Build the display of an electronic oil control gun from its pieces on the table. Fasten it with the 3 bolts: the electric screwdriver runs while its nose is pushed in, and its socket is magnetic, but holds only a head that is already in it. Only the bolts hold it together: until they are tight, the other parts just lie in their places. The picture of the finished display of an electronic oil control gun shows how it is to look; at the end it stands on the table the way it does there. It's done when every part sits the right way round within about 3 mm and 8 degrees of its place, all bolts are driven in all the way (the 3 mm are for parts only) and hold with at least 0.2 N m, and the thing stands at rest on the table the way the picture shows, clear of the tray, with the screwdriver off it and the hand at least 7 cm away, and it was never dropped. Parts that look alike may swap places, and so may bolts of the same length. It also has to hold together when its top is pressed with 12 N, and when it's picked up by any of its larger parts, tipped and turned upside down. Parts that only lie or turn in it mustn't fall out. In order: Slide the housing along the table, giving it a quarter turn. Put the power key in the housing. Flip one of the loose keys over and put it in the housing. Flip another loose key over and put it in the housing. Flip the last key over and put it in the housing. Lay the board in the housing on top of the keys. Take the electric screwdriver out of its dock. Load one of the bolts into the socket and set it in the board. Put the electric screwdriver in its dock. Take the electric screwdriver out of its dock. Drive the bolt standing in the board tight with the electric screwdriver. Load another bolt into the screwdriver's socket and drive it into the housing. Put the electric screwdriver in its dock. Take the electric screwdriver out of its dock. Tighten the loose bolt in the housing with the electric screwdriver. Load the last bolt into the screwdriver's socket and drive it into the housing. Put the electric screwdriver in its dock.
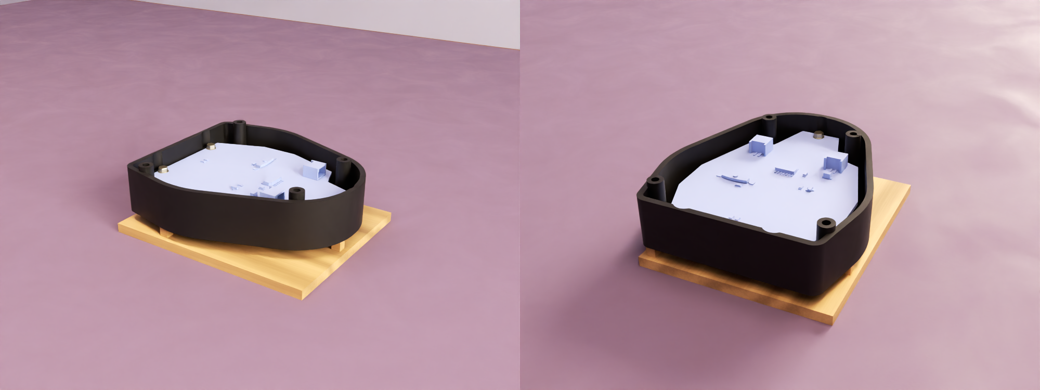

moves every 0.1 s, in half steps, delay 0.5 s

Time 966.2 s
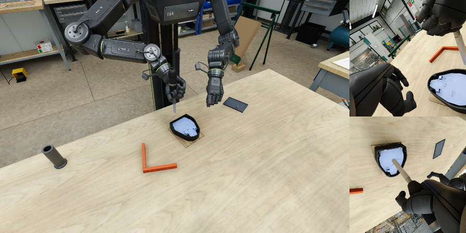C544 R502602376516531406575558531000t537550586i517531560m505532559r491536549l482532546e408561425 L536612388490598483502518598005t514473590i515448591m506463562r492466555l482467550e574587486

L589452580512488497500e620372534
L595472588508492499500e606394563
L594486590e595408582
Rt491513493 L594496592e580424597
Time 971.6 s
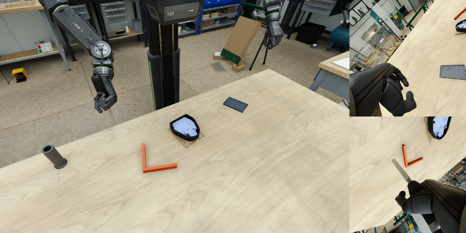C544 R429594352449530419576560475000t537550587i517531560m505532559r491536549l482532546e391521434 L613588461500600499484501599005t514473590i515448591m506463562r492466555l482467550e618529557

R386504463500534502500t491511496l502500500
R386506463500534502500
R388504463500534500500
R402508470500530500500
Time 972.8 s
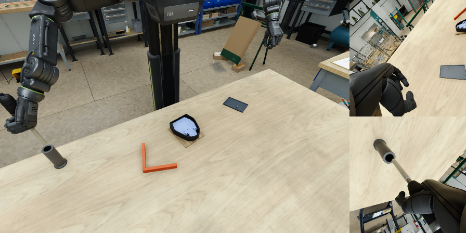C544 R372596333414529458550561439000t538549587i517531560m505532559r491536549l482532546e393535431 L613588460500600499484501599005t514473590i515448591m506463562r492466555l482467550e618529557

R502498504i501505482
hold
hold
Rt491512494
Rm501506482
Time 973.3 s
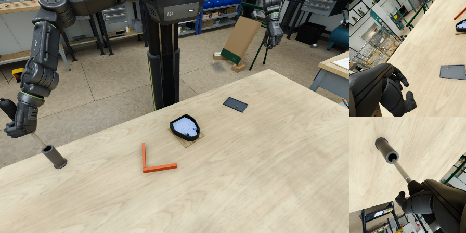C544 R372598333414529458550561439000t538549587i517531560m505532559r491536549l483532546e393537431 L613588461500600499483501599005t514473590i515448591m506463562r492466555l482467550e618529557

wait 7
R502502504500500498500
R504510502t491511496
R504522502
R504530502
R502540504
R504550504t491511495
R502556504r511488493
R502560504
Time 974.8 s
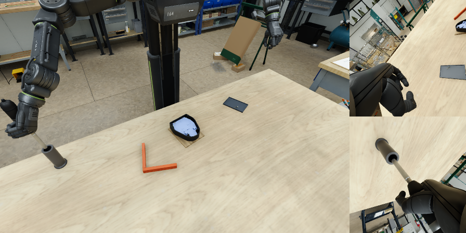C544 R372600333414529458550561439000t537550587i517531560m505532559r491536549l483532546e394539431 L613588461500600499484501599005t514473590i515448591m506463562r492466555l482467550e618529557

R502558504l501499499
R502552504t491513494
R502536504t491511495
R502518504
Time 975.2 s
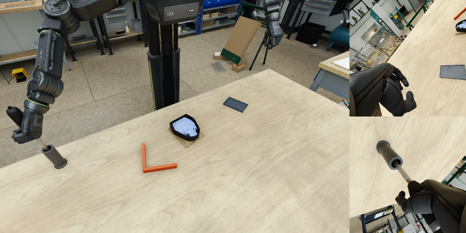C544 R372608333414529458550561439000t538549587i517531560m505531559r491536549l483532546e396546430 L613588461500600499484501599005t514473590i515448591m506463562r492466555l482467550e618529557

Ri500506482
hold
Rt492512495
Rt492511496
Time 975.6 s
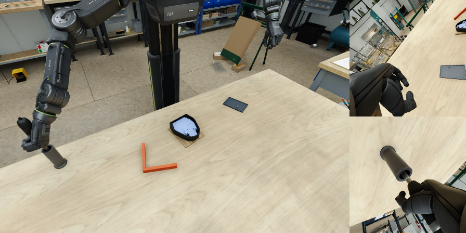C544 R372619333414529458550561439000t537550587i517530560m505531559r491536549l483532546e400554429 L613588460500600499484501599005t514473590i515448591m506463562r492466555l482467550e618529557

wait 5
R502500502t491512495l502499500
R500504502
R500508502
R502508504
R502508504
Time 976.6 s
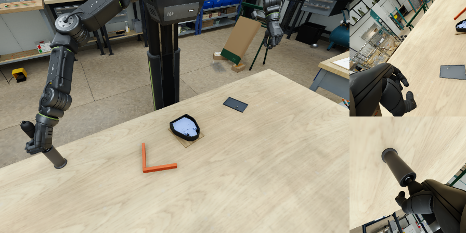C544 R372620333414529458550561439000t538549587i517530560m504531559r491536549l483532546e400555429 L613588461500600499484501599005t514473590i515448591m506463562r492466555l482467550e618529557

R502508504
R500510502t490512494
R502510502
R502510502r510487493
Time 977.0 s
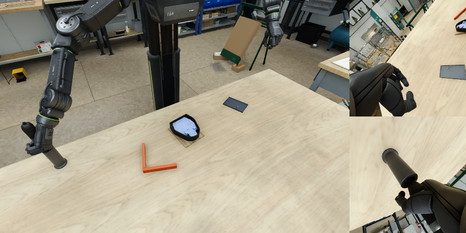C544 R372622333414529458550561439000t538549587i517530560m504531559r491536549l483532546e401556429 L613588460500600499484501599005t514473590i515448591m506463562r492466555l482467550e618529557

R502496504500500500500t491513493
Rt491511495
hold
hold
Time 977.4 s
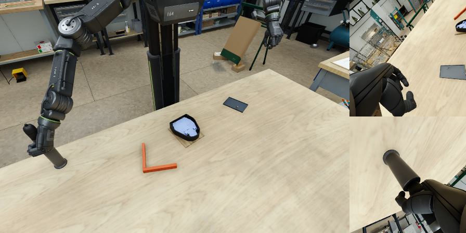C544 R372624333414529458550561439000t537550587i517530560m504531559r491536549l483532546e403558428 L613588461500600499484501599005t514473590i515448591m506463562r492466555l482467550e618529557

Rt492512494
Rt491511496
R500498502
Rt493501502i500501498m500502495r500496500l500499500
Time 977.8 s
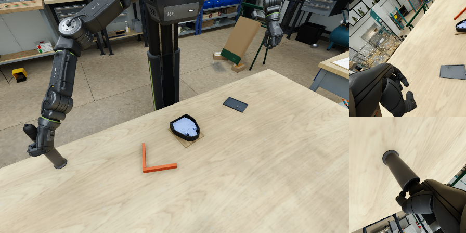C544 R372624333414529458550561439000t537550586i517530560m504531559r491536549l483532546e402557428 L613588460500600499484501599005t514473590i515448591m506463562r492466555l482467550e618530557

Rt494493508i500499515m500499503r501494504l499499501
Rt486470518i502516539m500511529r500494522l501496509
Rt482458516i502547543m500536544r500518548l499503531
Rt482460509i504558526m499555538r500542550l496530542
Rt486473500i502543505m499542517r499557528l494554529
Rt491482497i499518497r499534506l496547509
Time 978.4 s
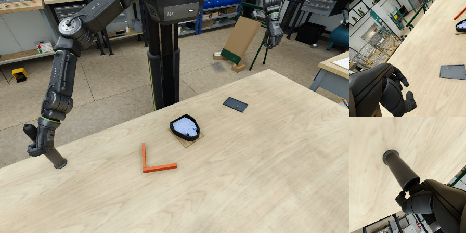C544 R372624333414529458550561439000t537547589i517531562m504532560r491537550l482532547e402558428 L613588461500600499483501599005t514473590i515448591m506463562r492466555l482467550e618529557

Ri498509497m500511499r500513499l500526495
Rt497494498i498506498r500507498l501511495
Ri499501499
R502496504i500498501l500505497
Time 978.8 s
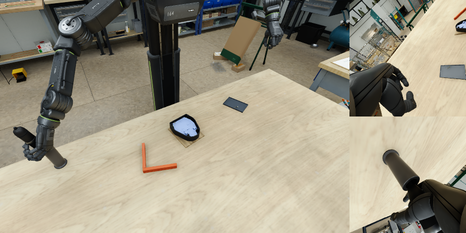C544 R373624333414530458551561439060t520503607i519578607m504573606r490562603l478546588e402558428 L613588461500600499484501599005t514473590i515448591m506463562r492466555l482467550e618530557

R508494507l500502499
R513490511l500501499
R519488513
R521488517
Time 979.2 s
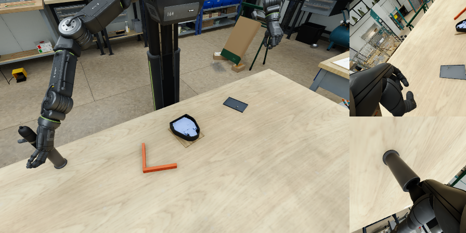C544 R372624333414529458550561439081t513490603i518592603m503589605r490587603l476584588e402558428 L613588461500600499483501599005t514473590i515448591m506463562r492466555l482467550e618529557

R527484520
R533482524
R544474531
R556470540
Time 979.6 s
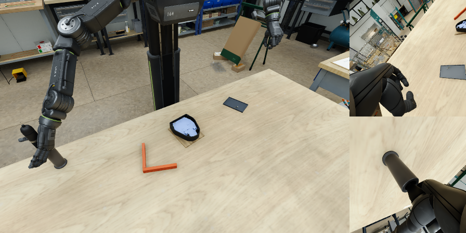C544 R374623334414529458550561439081t512490603i518589604m503590605r490590602l476587586e400556429 L613588461500600499484501599005t514473590i515448591m506463562r492466555l482467550e618529557

R563466544
R565466546
R557470542
R546474533
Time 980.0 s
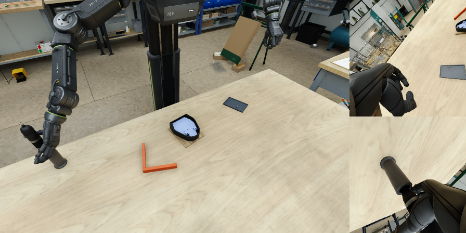C544 R378621337414529458550561439081t512490603i518589604m503590605r490590602l477585587e398553431 L613588461500600499484501599005t514473590i515448591m506463562r492466555l482467550e618529557

R527484520
R511492511
hold
hold
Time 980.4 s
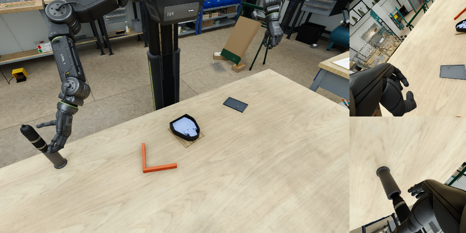C544 R390615345414529458551561439081t512490603i518589604m503590605r490590602l477585587e393542433 L613588461500600499483501599005t514473590i515448591m506463562r492466555l482467550e618530557

hold
hold
hold
hold
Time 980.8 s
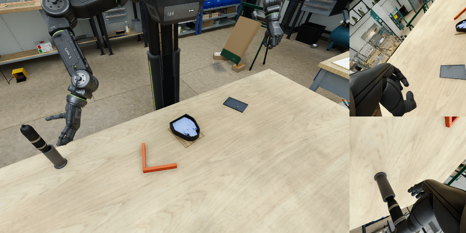C544 R395612348414529458550561439081t512490603i518589604m503590605r490590602l477586587e393540433 L613588461500600499484501599005t514473590i515448591m506463562r492466555l482467550e618530557

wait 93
R488504497492500499500
R471510488480500499500
R451516481468500498500
R439522478462500498500
R435524476458500497500
R435524476458500497500
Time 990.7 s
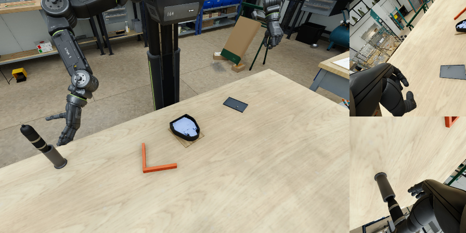C544 R394612348414529458550560438081t512490603i518589604m503590605r490590602l476587586e393540433 L613588461500600499484501599005t514473590i515448591m506463562r492466555l482467550e618530557

R445520478466500498500
R457518481476498498500
R467512480
R473508478
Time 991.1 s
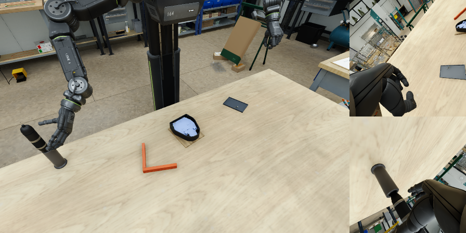C544 R385616343414521453551545427081t512490603i518589604m503590605r490590602l476587586e393546434 L613588461500600499484501599005t514473590i515448591m506463562r492466555l482467550e618529557

R477506478498500502500
R479506481
R485504487
R490502493
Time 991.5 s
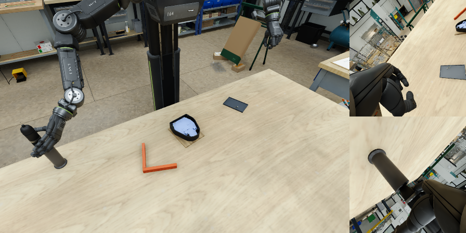C544 R376619339414514450552532420081t512490603i518589604m503590605r490590602l476587586e395556436 L613588461500600499484501599005t514473590i515448591m506463562r492466555l482467550e618530557

hold
hold
hold
R500498502
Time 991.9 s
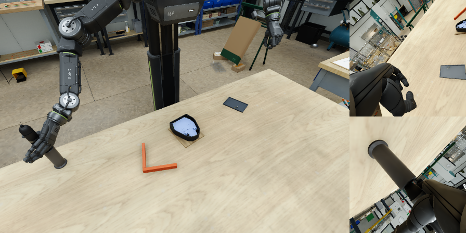C544 R372620335414513450551531420081t512490603i518589604m503590605r490590602l476587586e399560435 L613588461500600499483501599005t514473590i515448591m506463562r492466555l482467550e618530557

hold
Rt501502501i500495502m500499500
Rt506515503i500470501m500482499r500492502l500499500
Rt512539500i499447483m501454484r500463496l501482505
Rt512555488i500452456m501448461r501445474l504454496
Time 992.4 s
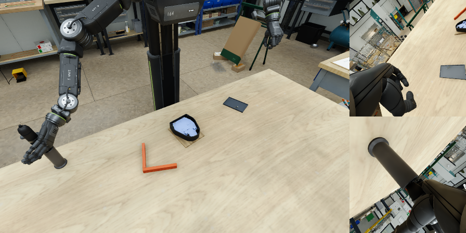C544 R372620335414513450551531420081t512490603i518589604m503590605r490590602l476587586e399561435 L613588461500600499483501599005t514473590i515448591m506463562r492466555l482467550e618529557

Rt510544484i497477452m500466453r502453453l506446471
Rt505525486i499498470m500488469r502478456l504468456
Rt502512490i501502487m500499487r501496476l500491465
Rt501508491i501503487m500500490r500501488l500501486
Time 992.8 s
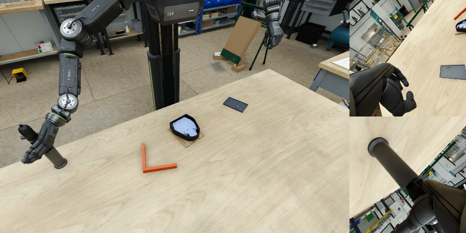C544 R372620334414513450551531420063t516498605i518569607m504578605r490584603l477585588e399561435 L613588461500600499483501599005t514473590i515448591m506463562r492466555l482467550e618530557

Rt500508492i501505485m501500489r500501488l500501488
Rt498509493i501504486m501501488r500502487l500502486
Rt499508494i501505486m501501487r500502486l501502485
R500492502i501506485m500501486r500503485l501503484
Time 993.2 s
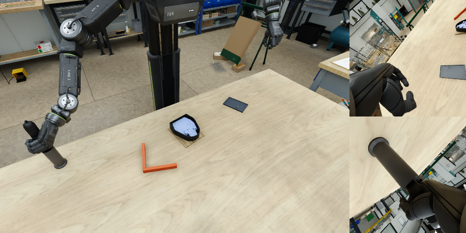C544 R372620335414513450551531420000t528547592i516532566m504533565r492530563l482530560e399561435 L613588461500600499484501599005t514473590i515448591m506463562r492466555l482467550e618530557

R500478502t501508494i501506484m500502485r500504484l500503483
R500462502t500509494m500502485r500504483l500504483
R500446500m500503484r500505482l500504482
R500434500498500498500t500507496i500505483m500503483
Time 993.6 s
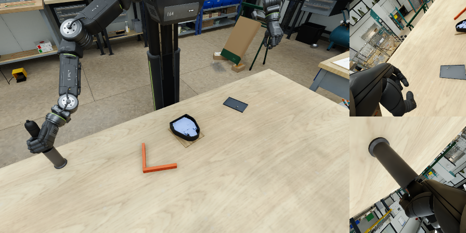C544 R372621335414513450551532420000t528551586i517532565m505533565r492530562l481530559e399561435 L613588461500600499484501599005t514473590i515448591m506463562r492466555l482467550e618530557

R500416502t500508496r500505481l500504481
R498398502m501503482
R500384500i501505483r500505480l500504480
R512384503498498500500m501503481
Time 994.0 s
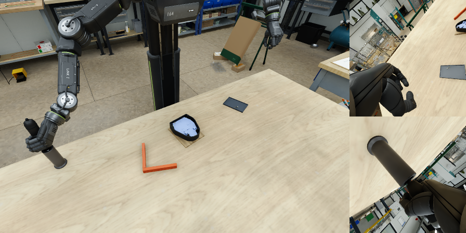C544 R372617335414513450551532420000t529553585i517532564m504533564r492530561l481530558e396556435 L613588461500600499484501599005t514473590i515448591m506463562r492466555l482467550e618530557

R541406513498492500500t499509495i500505482r500505479l500504479
R573438525500482500500m500503480
R596468534502474500500t498510495r500505478
R608484539502470500500i500505482
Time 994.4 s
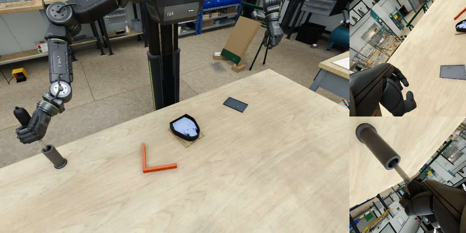C544 R372602335415513449552531421000t529553586i517532564m505532563r492529561l481530558e392538434 L613588461500600499484501599005t514473590i515448591m506463562r492466555l482467550e618530557

R614494541502470498500t498511494i500505481m500504479l500506480
R616498540500468498500t498511493
R618500540500466500500
R620502540500466500500t498512492
